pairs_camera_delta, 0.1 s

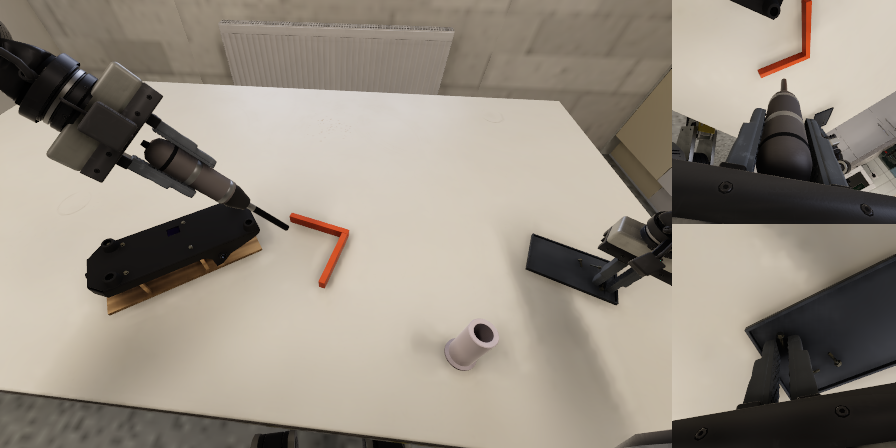R 487 104 522, 0 64 77, -73 -53 44, 10. L -178 -64 366, 62 44 65, 57 -82 2, 35. Base. Head -6 50. Camera 482, 0 -64 -77

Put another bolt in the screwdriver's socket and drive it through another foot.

R: position x=+0 y=+1 z=+1 rotation rx=+0.1 ry=+0.0 rz=+0.0 | L: position x=+0 y=-1 z=-1 rotation rx=+0.0 ry=+0.1 rz=-0.1 grip=-10 | base forward=+0 left=+0 turn_left=+0.0
